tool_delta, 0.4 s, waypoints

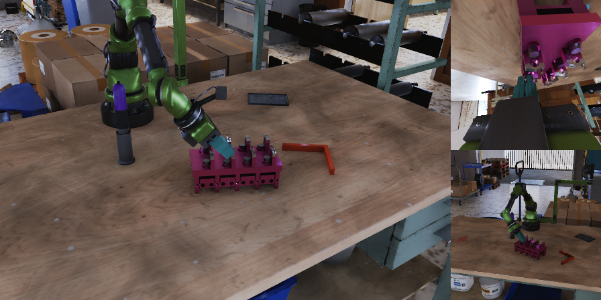R 16 512 900, 63 75 21, -31 0 95, 6. Camera 631, 1 49 87, 100 -2 0

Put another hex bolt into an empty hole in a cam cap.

R502501505500500500494
